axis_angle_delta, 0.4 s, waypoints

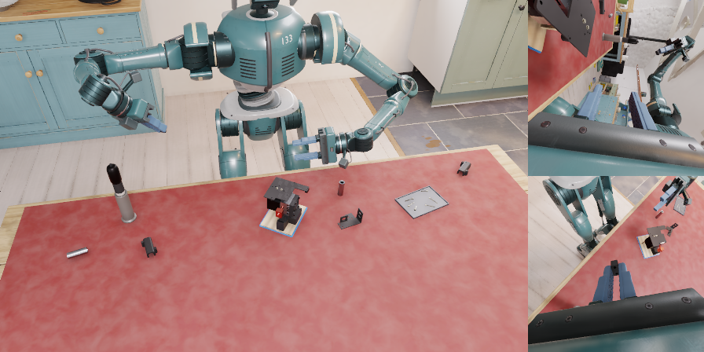R 339 -346 330, -21 61 -77, 61 70 38, 11. L 328 57 179, -12 -98 -15, -12 -13 98, 45. Base. Camera 1342 -214 1029, -73 12 -68, 17 99 -1

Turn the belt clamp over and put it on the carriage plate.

right position: -0.3 10.3 0.2; rotation: 0.64 0.61 -0.48 18.9; gripper: 0.0
left position: -0.1 -1.1 -0.2; gripper: 4.2
base: 0.0 0.0 0.0
